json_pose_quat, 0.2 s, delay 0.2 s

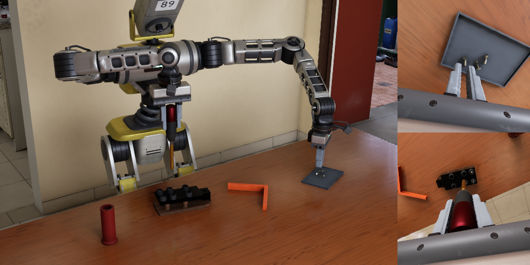R 447 -98 289, 0 0 -100, -11 -99 0, 32. L 417 468 38, 0 0 -100, 66 -75 0, 11. Base. Camera 1903 -668 916, -84 38 -39, 41 91 0
{"right": {"position": [0.447, -0.098, 0.289], "rotation": [0.002, -0.999, 0.053, 0.000], "gripper": 0.032}, "left": {"position": [0.417, 0.468, 0.038], "rotation": [0.000, 0.935, 0.354, 0.001], "gripper": 0.011}, "base": [0.000, 0.000, 0.000]}

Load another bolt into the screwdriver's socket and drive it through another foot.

{"right": {"position": [0.446, -0.098, 0.289], "rotation": [0.001, -0.999, 0.053, 0.001], "gripper": 0.022}, "left": {"position": [0.417, 0.468, 0.037], "rotation": [0.000, 0.935, 0.354, 0.000]}}
